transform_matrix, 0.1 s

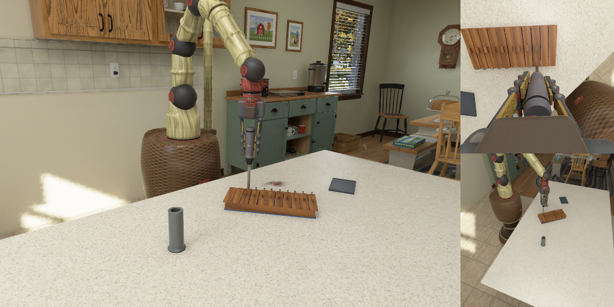R 521 -35 178, -2 2 -100, -78 -63 1, 32. Base. Camera 1313 -823 474, -72 63 -27, 66 76 2
matrix: 0.627 -0.778 -0.020 0.521 -0.778 -0.628 0.016 -0.035 -0.025 0.005 -1.000 0.178; gripper: 0.032
base: 0.000 0.000 0.000

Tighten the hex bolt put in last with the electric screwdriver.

matrix: 0.627 -0.779 -0.021 0.520 -0.779 -0.627 0.015 -0.035 -0.025 0.007 -1.000 0.175; gripper: 0.000
